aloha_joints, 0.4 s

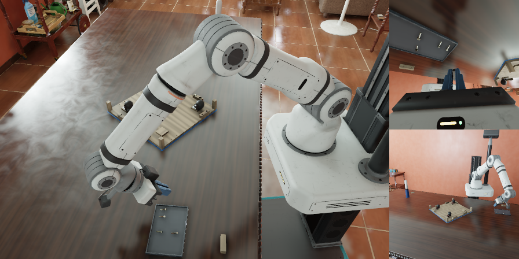R joints -19 51 86 -4 83 -5, 516 136 77, -57 -27 -77, 43 -90 -1, 6. Torso joints 455. Base. Camera 486 645 776, -7 -73 -68, -99 10 0
[-0.325, 0.882, 1.493, -0.078, 1.454, -0.091, 0.06, 0.455, 0.000, 0.000, 0.000]

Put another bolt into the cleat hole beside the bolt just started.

[-0.161, 0.685, 1.787, -0.144, 1.042, -0.242, 0.03, 0.455, 0.000, 0.000, 0.000]
